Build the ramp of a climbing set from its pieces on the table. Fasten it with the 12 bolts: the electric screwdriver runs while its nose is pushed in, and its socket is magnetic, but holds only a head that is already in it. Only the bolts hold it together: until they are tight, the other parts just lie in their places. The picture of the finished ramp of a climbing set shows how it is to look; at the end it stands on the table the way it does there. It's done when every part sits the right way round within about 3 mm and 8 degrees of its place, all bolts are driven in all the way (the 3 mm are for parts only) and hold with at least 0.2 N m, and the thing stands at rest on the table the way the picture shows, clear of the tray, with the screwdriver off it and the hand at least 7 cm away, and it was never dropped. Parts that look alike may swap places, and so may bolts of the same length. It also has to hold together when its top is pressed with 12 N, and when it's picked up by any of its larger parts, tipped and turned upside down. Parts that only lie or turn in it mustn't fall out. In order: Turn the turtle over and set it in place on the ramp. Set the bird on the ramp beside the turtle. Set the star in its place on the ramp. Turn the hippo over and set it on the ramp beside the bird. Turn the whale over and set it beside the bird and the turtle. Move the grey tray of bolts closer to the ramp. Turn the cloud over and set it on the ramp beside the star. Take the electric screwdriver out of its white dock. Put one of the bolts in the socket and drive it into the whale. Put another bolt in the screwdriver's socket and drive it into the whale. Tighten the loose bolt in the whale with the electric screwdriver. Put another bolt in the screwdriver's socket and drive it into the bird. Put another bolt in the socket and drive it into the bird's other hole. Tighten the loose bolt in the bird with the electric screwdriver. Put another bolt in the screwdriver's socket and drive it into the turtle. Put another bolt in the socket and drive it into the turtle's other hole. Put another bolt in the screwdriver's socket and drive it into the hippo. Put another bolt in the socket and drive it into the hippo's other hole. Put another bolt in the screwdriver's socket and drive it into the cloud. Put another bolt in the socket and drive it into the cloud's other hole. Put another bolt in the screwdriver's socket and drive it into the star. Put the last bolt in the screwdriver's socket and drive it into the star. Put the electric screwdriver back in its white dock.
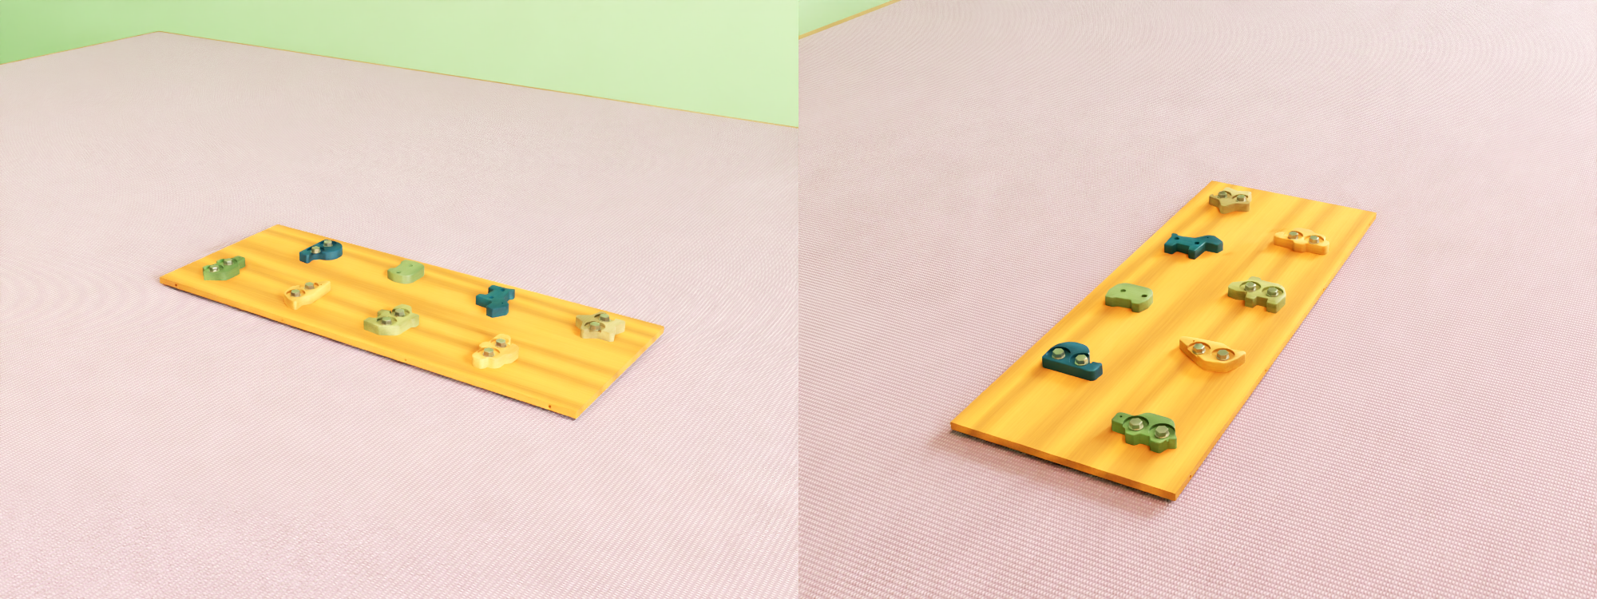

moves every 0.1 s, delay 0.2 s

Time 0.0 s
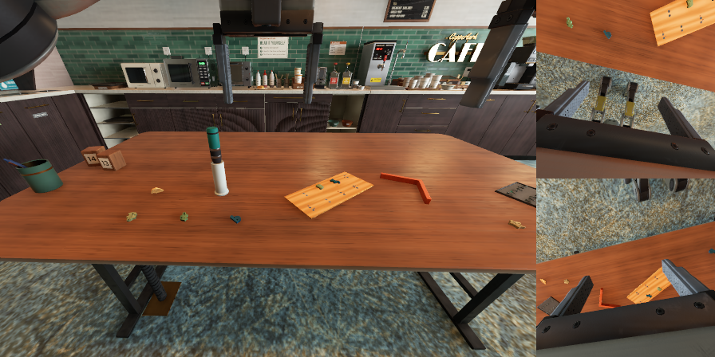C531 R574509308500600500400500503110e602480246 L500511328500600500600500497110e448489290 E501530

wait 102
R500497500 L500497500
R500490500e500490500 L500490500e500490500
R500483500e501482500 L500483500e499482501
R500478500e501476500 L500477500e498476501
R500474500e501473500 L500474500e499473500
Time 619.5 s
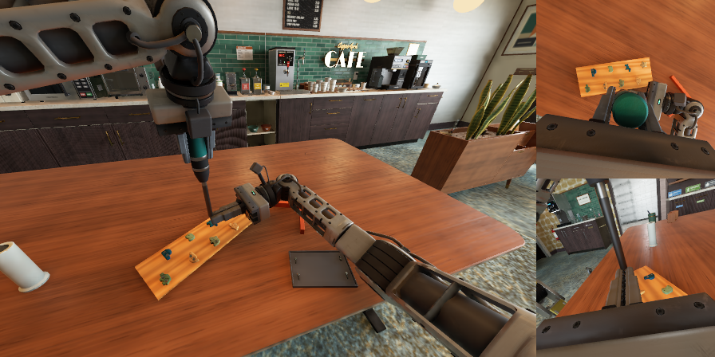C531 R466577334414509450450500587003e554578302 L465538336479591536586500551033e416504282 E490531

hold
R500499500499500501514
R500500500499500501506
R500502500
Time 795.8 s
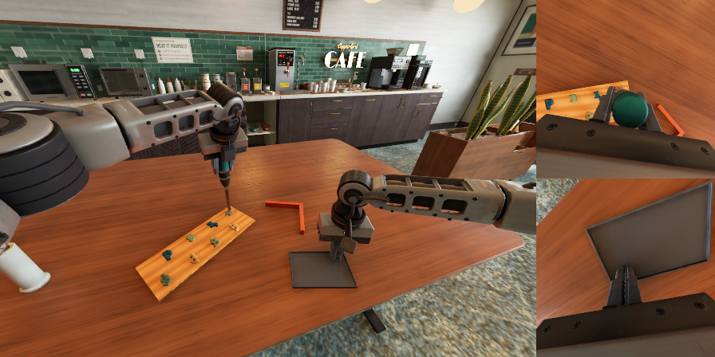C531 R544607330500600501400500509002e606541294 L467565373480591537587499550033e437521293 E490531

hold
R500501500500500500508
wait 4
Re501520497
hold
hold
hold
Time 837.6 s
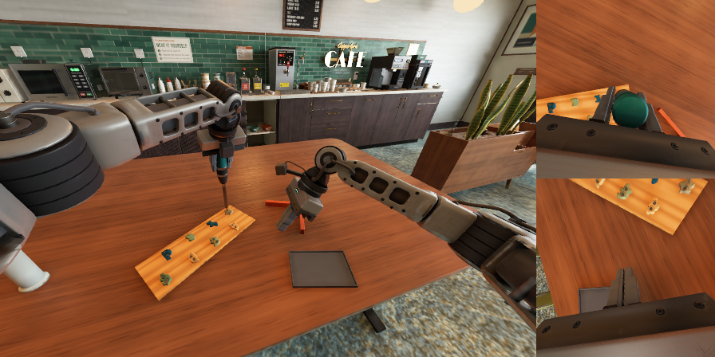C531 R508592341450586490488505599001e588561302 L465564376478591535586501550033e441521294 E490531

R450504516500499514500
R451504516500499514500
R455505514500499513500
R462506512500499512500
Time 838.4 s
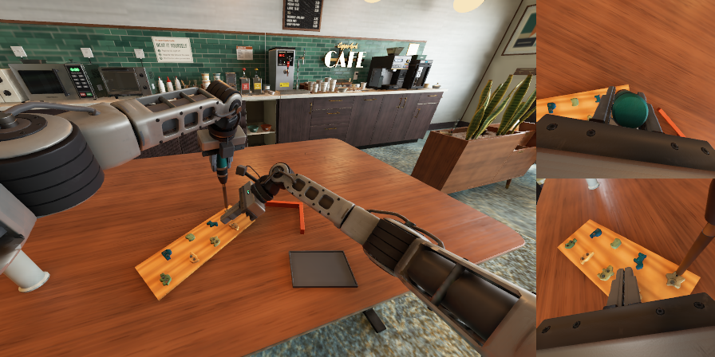C531 R466597354421559485482501598001e556569307 L465564376478591535586501550033e441521294 E490531

R500510501
R501509501
R502508501
R503511501
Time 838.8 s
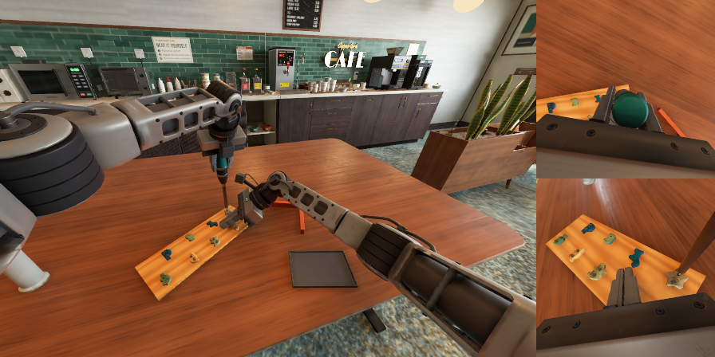C531 R465603354420558486482500598001e554571306 L465564376478591535586501550033e441521294 E490531

R503513500
hold
hold
hold
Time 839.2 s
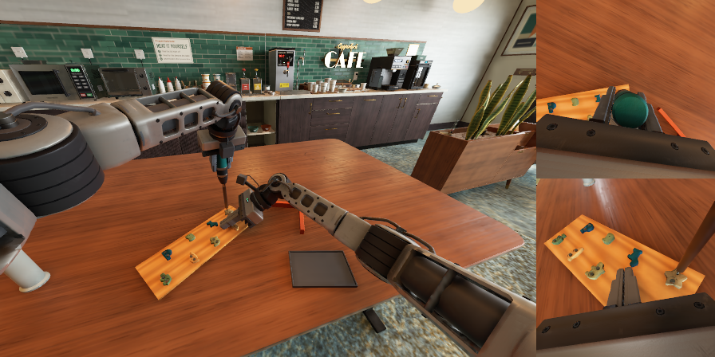C531 R465604355419557486482499598001e553572306 L465564376478591535586501550033e441521294 E490531

L500500501
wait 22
L499500501500500499500
hold
hold
L500501501
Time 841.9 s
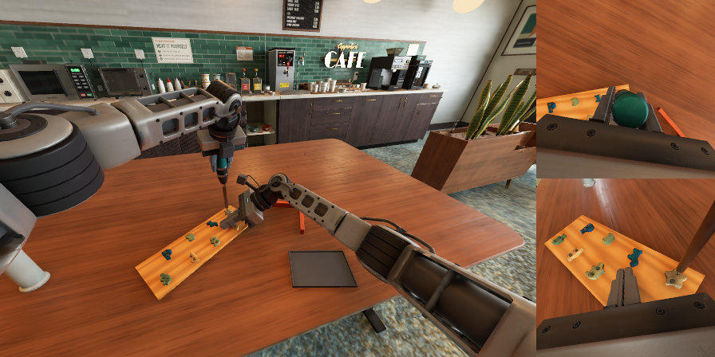C531 R465604355419556486482499598001e553572306 L465564376479591536586501550033e441521294 E490531

L500502501
L500503501
L500504500
hold
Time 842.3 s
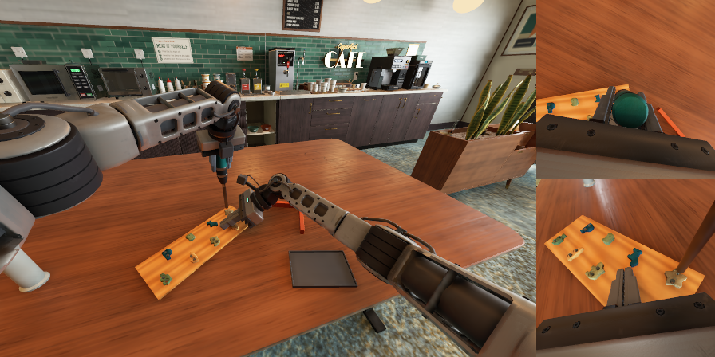C531 R465604355419556486482499598001e554572306 L465564376479591536586500550033e441521294 E490531

hold
hold
L500501501
hold
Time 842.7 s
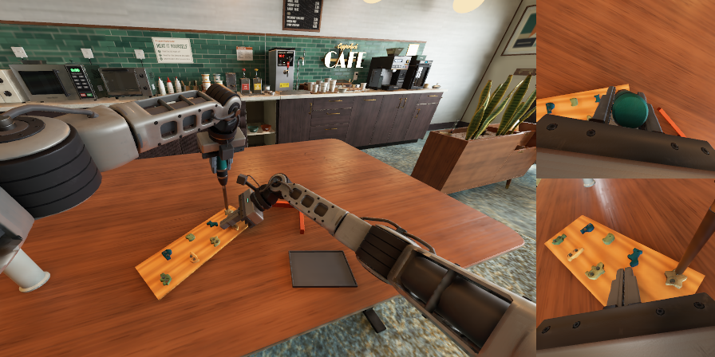C531 R465604355419556486482499598001e554572306 L465565376479591536586500550033e440522294 E490531

hold
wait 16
L500502501
L500504501
L500506501
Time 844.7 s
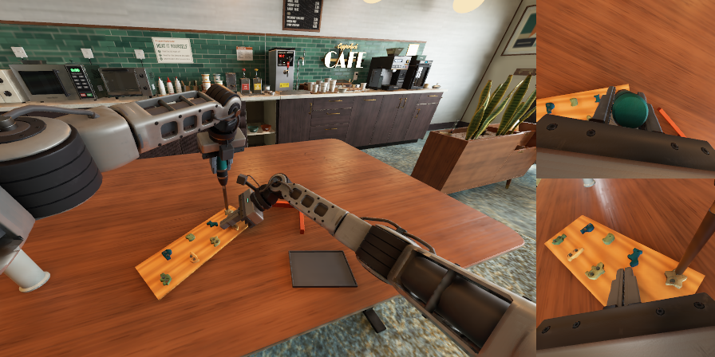C531 R465604355419556486482499598001e554572306 L465566376479591536586500550033e440522294 E490531

L499506501
L500507501
R502513500 L500507501
L500507501
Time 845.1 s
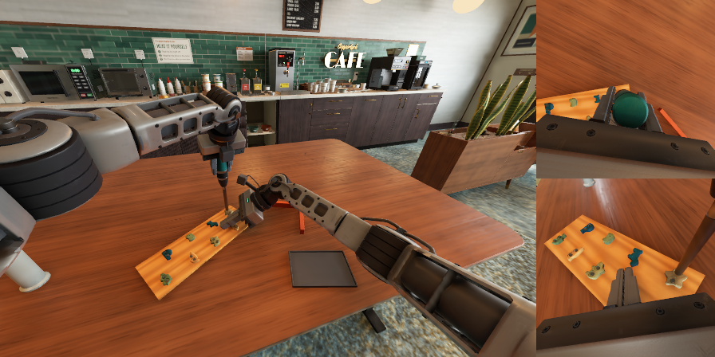C531 R465604355419556486482499598000e553572306 L464567376479591536586500550033e440522294 E490531

hold
L499508502
hold
L500507501
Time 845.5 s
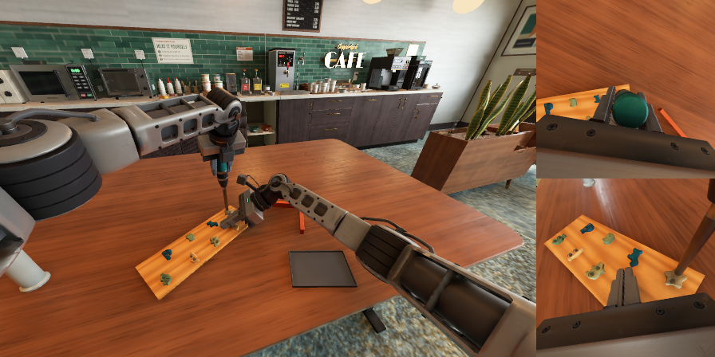C531 R465604356419556486482499598001e553572306 L465567376479591536586500550033e440523294 E490531

L500507501
hold
L499508502
hold
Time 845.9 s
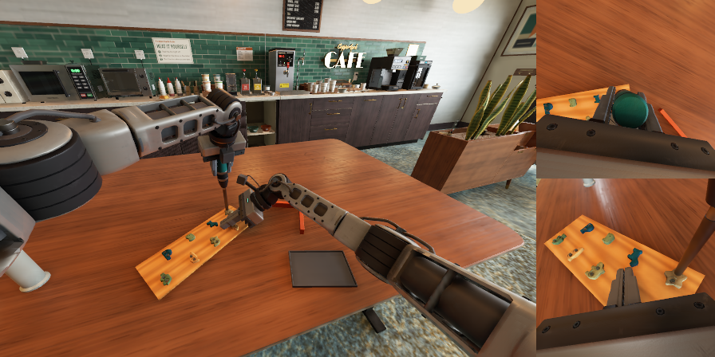C531 R465604356419556486482499598001e553572306 L465568376479591536586500550033e440523294 E490531

L500508501
L500508501
L500509502
L499509502
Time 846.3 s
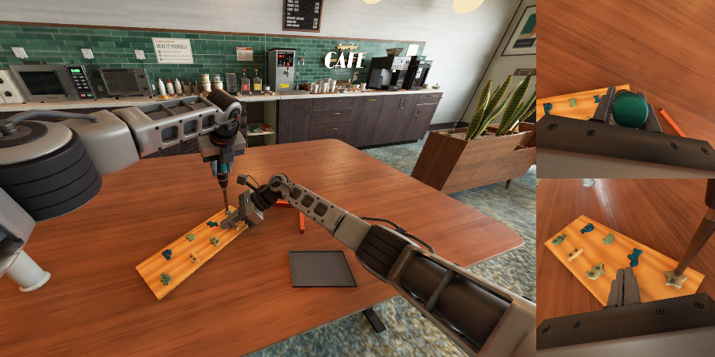C531 R465604356419556486482499598001e553572306 L465568376478591536586500550033e440523295 E490531

hold
hold
hold
hold
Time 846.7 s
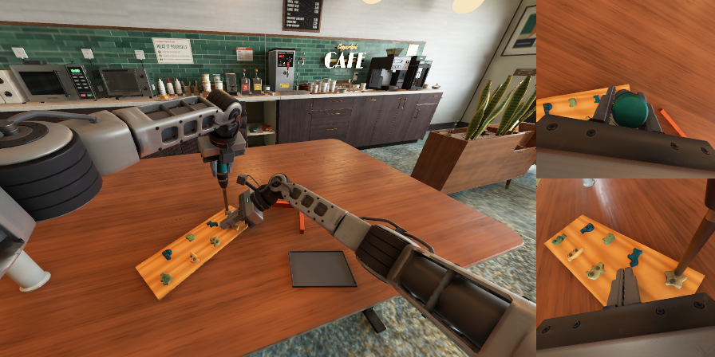C531 R465604356419556486482499598001e553572306 L464568376479591536586500550033e440523295 E490531

hold
hold
hold
hold
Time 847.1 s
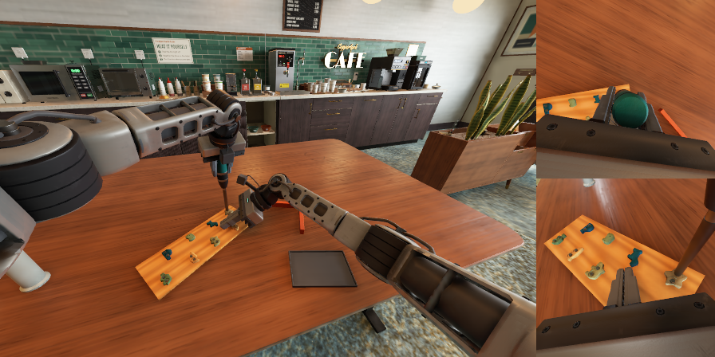C531 R465604356419556486482499598001e553572306 L464568376479591536586500550033e440523295 E490531

hold
hold
hold
hold
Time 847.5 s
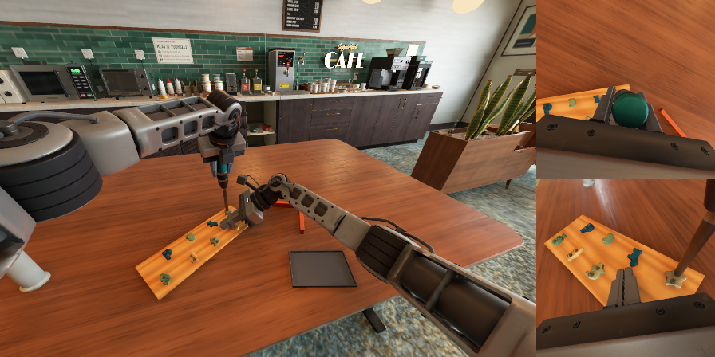C531 R465604356419556486482499598001e553572306 L464568376479591536586500550033e440523295 E490531

hold
hold
hold
hold
